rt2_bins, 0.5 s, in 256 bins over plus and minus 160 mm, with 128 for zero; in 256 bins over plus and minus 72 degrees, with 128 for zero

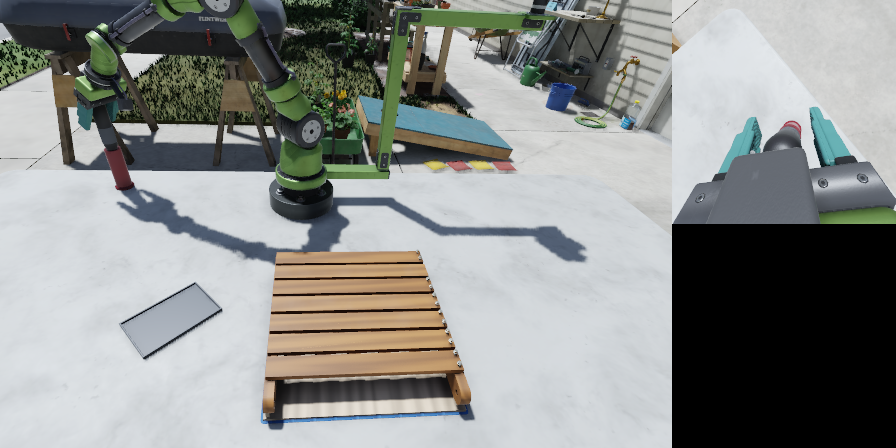R -87 -504 189, -26 -46 -85, -87 49 0, 60. Camera 838 10 551, -80 8 -60, 7 100 5

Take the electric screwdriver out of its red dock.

0 130 129 116 128 128 128 120
